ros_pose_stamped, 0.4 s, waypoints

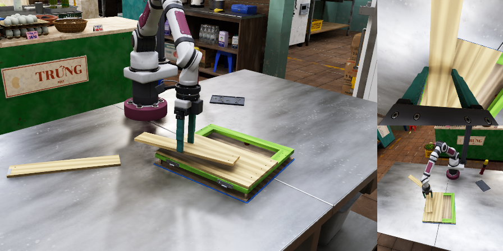R 424 -193 83, 1 -4 -100, -32 95 -4, 57. Camera 1113 -875 559, -65 65 -40, 70 71 2
pose: {position: {x: 0.4236, y: -0.1931, z: 0.0832}, orientation: {x: -0.164, y: 0.986, z: -0.022, w: 0.004}}
gripper: {position: 0.0566}

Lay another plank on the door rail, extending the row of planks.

pose: {position: {x: 0.4520, y: -0.0561, z: 0.0825}, orientation: {x: -0.097, y: 0.995, z: -0.028, w: 0.008}}
gripper: {position: 0.0467}
